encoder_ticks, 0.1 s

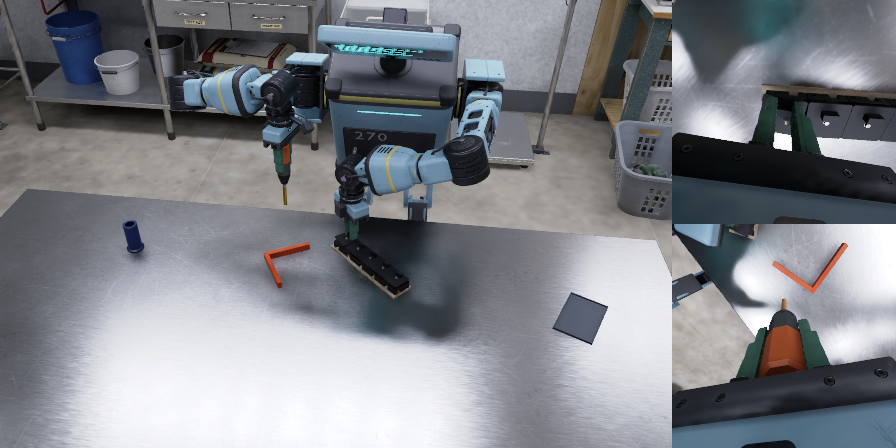R joints 132 63 -77 134 112 -103 -1, 348 -257 276, 1 0 -100, 97 -26 1, 33. L joints 121 -4 -109 107 87 -71 58, 322 -80 47, 0 0 -100, 79 61 0, 17. Torso joints 385. Base. Camera 1673 74 1133, -78 -11 -61, -14 99 0
3549,2764,1170,3573,3319,875,2037,33,3421,2002,804,3261,3034,1244,2712,17,385,0,0,2048

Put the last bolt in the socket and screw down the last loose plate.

3551,2763,1171,3572,3320,874,2037,0,3420,2002,804,3261,3034,1244,2723,1,385,0,0,2048
